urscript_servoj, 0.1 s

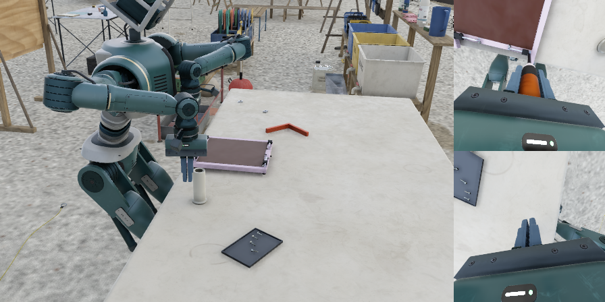R joints 24 105 -30 128 -82 78 -70, 300 -399 152, 0 0 -100, -99 -17 0, 3. L joints 98 6 -92 127 -85 84 120, 224 -27 152, 0 0 -100, -1 -100 0, 30. Torso joints 333. Base. Camera 584 -1502 738, -14 90 -41, 99 16 1
servoj([0.4193, 1.8405, -0.5183, 2.2376, -1.4252, 1.3547, -1.2158]) # right
rq_move(247) # right
servoj([1.7045, 0.1026, -1.6128, 2.2102, -1.4786, 1.4691, 2.0892]) # left
rq_move(185) # left
set_torso([0.333])
set_base([0.000, 0.000, 0.0000])

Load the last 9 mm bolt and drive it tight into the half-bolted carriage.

servoj([0.4190, 1.8394, -0.5164, 2.2364, -1.4246, 1.3569, -1.2162]) # right
rq_move(241) # right
servoj([1.6969, 0.1044, -1.6227, 2.2111, -1.4898, 1.4617, 2.0873]) # left
rq_move(255) # left
